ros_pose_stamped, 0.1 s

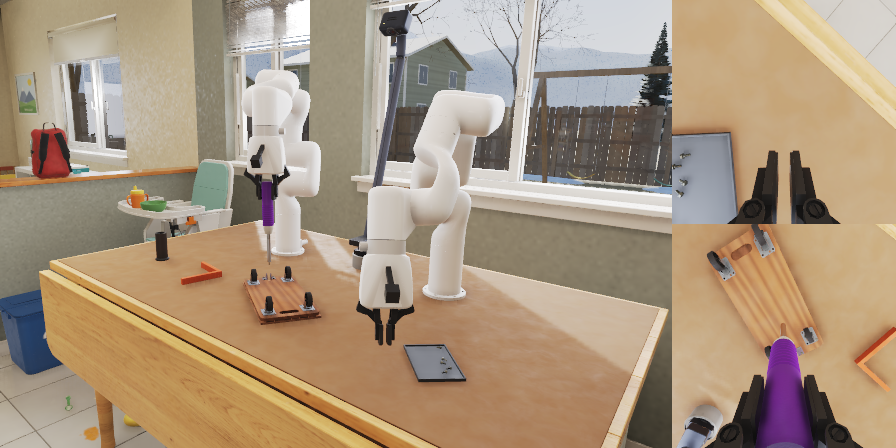R 411 -56 303, 5 6 -100, 52 -86 -3, 31. L 580 462 101, 20 16 -97, 65 -76 1, 9. Camera 1305 929 500, -76 -62 -21, -64 77 2
right_pose: {position: {x: 0.4115, y: -0.0557, z: 0.3035}, orientation: {x: -0.963, y: -0.267, z: -0.033, w: 0.023}}
right_gripper: {position: 0.0311}
left_pose: {position: {x: 0.5795, y: 0.4616, z: 0.1008}, orientation: {x: -0.930, y: -0.344, z: -0.125, w: 0.042}}
left_gripper: {position: 0.0091}

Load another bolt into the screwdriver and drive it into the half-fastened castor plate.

right_pose: {position: {x: 0.3981, y: -0.0926, z: 0.3005}, orientation: {x: -0.972, y: -0.233, z: -0.013, w: 0.007}}
right_gripper: {position: 0.0000}
left_pose: {position: {x: 0.5778, y: 0.4780, z: 0.1009}, orientation: {x: -0.880, y: -0.463, z: -0.095, w: 0.051}}
left_gripper: {position: 0.0095}
